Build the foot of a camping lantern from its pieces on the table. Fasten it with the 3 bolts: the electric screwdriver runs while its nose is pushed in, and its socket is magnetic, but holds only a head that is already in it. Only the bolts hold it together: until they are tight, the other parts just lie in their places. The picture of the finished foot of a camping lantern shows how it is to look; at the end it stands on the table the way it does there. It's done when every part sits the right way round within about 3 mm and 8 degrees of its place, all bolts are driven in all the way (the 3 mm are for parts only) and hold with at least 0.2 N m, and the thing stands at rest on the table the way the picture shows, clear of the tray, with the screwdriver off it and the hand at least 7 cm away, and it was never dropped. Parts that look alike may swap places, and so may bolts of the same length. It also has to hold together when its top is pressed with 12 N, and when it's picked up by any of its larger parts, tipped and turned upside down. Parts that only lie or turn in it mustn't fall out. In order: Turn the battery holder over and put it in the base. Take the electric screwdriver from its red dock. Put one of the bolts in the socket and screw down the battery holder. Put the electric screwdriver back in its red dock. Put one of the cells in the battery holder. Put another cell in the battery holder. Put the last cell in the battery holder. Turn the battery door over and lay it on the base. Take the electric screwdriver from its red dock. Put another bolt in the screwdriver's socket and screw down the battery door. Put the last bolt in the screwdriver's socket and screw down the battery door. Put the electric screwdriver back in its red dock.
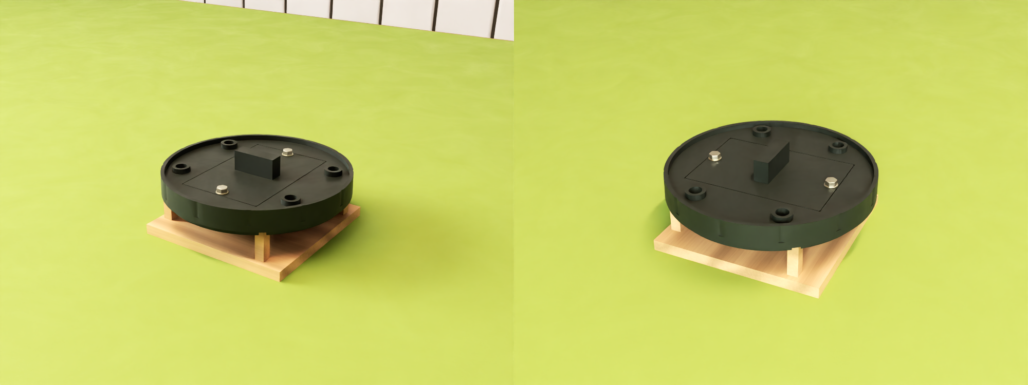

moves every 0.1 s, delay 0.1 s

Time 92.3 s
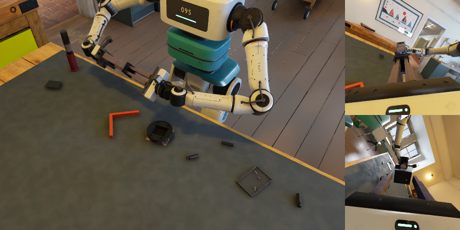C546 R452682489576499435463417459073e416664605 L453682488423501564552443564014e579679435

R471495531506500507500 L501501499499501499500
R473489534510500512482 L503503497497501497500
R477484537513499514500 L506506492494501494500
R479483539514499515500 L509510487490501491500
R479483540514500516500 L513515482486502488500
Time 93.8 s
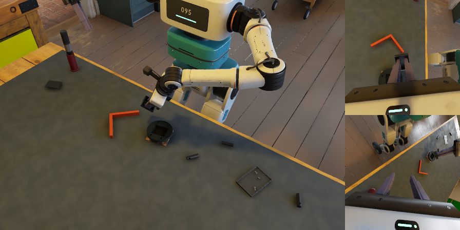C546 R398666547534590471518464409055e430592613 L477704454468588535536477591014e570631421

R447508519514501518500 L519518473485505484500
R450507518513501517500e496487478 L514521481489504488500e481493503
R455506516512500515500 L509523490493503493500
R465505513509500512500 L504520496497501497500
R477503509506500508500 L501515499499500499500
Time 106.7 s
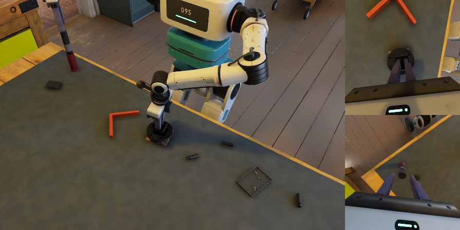C546 R367670558500600499524500403055e426586601 L485720442492598515538489592014e560631422

L500505499
L500506499500500499500
L500506499
L500505499499500499500
L499505498
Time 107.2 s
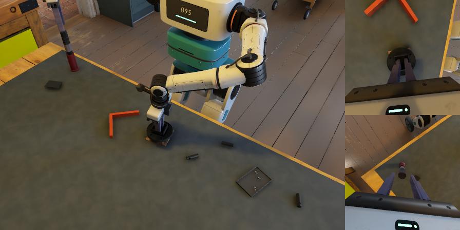C546 R367670558500600499524500403055e426586601 L485723442493599515538489592014e559632422

L499504498
L500503497
L500502497498500500500
L500501498495499501500
L500501500494499503500
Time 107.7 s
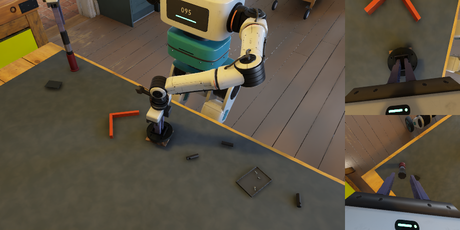C546 R367670558500600499524500403055e426586601 L485724441493599511537492592014e558632422

L501501500494499503500
L501501500495499502500
L502501500497500500500
L503501500498500498500
L502502500498500496500
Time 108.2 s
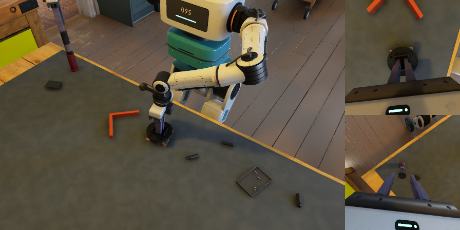C546 R367670558500600499524500403055e426586601 L486725441491600503537501593014e559631422

L500503500498500494500
L499503500498500493500
L500503501498500494500
L500504501498500497500
L500506501
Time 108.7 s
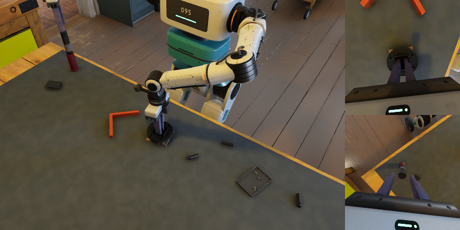C546 R367671558500600499524500403055e426586601 L486726441501600499537500593014e552630424

L499505501
L499504501
L499504500
L500505500
hold
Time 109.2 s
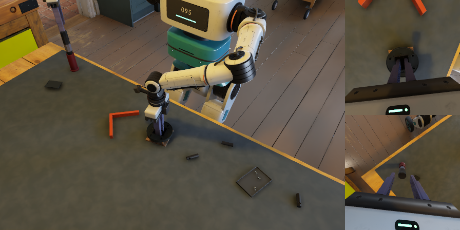C546 R367670559500600499524499403055e426586601 L486728441500600499537501593014e551632424

L500500500
hold
hold
hold
hold
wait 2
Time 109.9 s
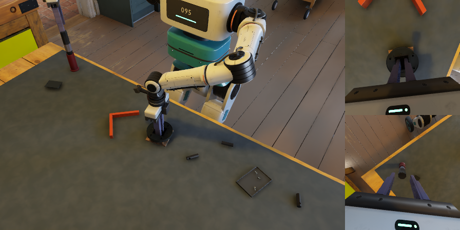C546 R367670558500600499524500403055e426586601 L486728441501600499537501593014e551631424

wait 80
L500501500500500500514
L500501500500500500505
hold
hold
hold
hold
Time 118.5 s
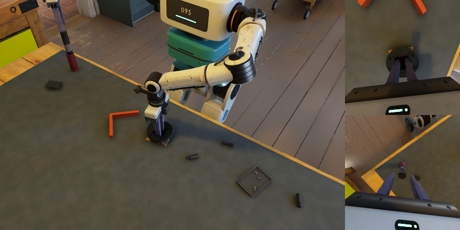C546 R367670558500600499524500403055e426586601 L486728441501600499537501593019e551632424

R500500500500499500495
R499501500500497500500
R499503500500494500500 L500498500
R499507500500489500505 L500493499
R499511500500485500500 L501487498
R500516500500489500500 L503477498500498500500
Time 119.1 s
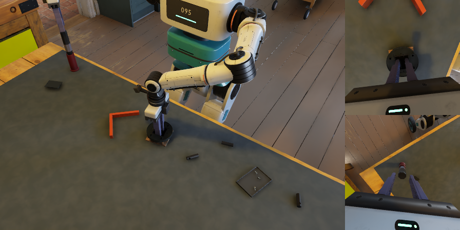C546 R367673558500600499536500407050e425589602 L486726441500600499537501593019e552630424

R501521500500494500500 L507470495500495500500
R501523500 L522475489500487500500
R500524500 L537484482500479500490
R499524500e494505497 L543490480500476500500
R499524500 L544493481500474500500
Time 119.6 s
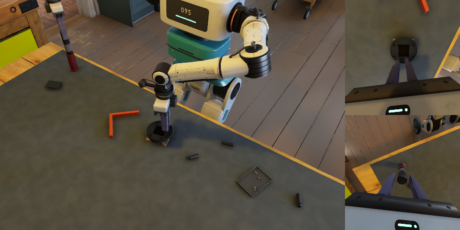C546 R367685558500600499544499410050e421593603 L497714434500600499513501599019e569623421

R499525500 L544493482500474500500
R499525501 L546493482500474500500
R499522500 L548493481500474500500e549497509
R500519499 L548493481500475500500
R500513499 L546492482500475500500
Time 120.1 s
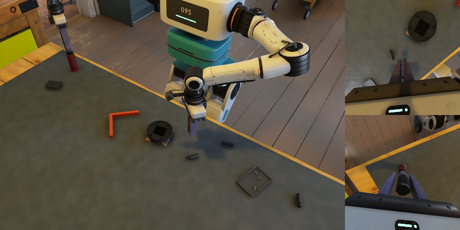C546 R366698558500600500544499410050e418599602 L523710424499600498464501593008e598623425

R500508500 L545492481500474499500
R500504500 L545493479500474499500
R500501500500500501460 L545494478500474499500
R500500500500500501460 L545494479500474500500
R500499500500500500460 L545494479499475500500
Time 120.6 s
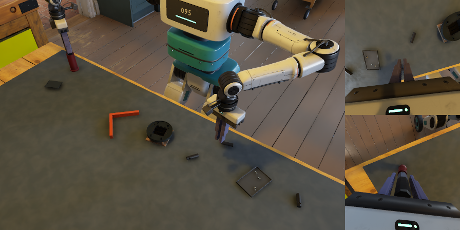C546 R366701558499600499544500410050e417600602 L548706412499600498423501564008e621628435

L546495479499475499500
R500500500500500500460 L545497479500475499500
R500500500500500500490 L541506481500477500500
R500500500500500500490 L535518484500480500500
R500500500500500500490 L524528491500486499500
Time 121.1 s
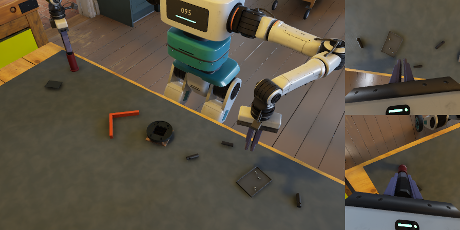C546 R366701558500600499544500410032e417600602 L572707401499600498402500522008e633635446

L513531496500493499500
L505525499
L501517500
L499509500
hold
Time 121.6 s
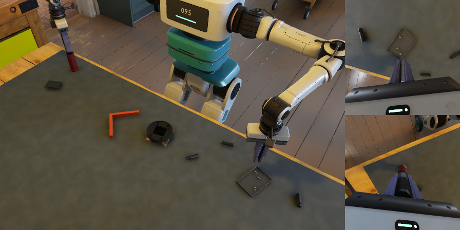C546 R366701558500600499544500410032e417600602 L577720399500600499401501512008e633635446

hold
hold
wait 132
Re499503502
Re497513510
Re497522517
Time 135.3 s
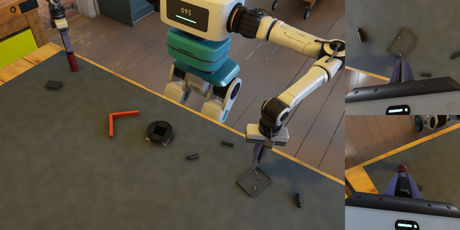C546 R366701558500600500544500410032e417602604 L577720399500600498401500513008e633635446

Re497526518
Re497529517
Re498530515
Re498531512
Re498532510
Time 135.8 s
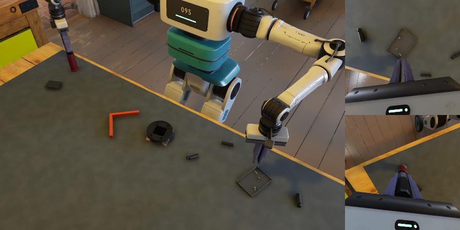C546 R366701558500600500544500410032e416618612 L577720399500600498401501513008e633635446

Re499533508
Re499532505 Le500500500
Re499527503
Le500498500
Re500510500
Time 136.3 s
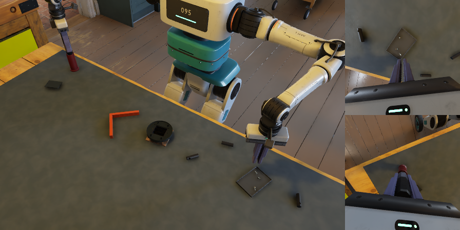C546 R366701558500600499544500410032e416631615 L577720399500600498401501513008e633636446

Le500497499
Re500506500
Re499507500 Le499495499
Re500504500 Le499495499
hold
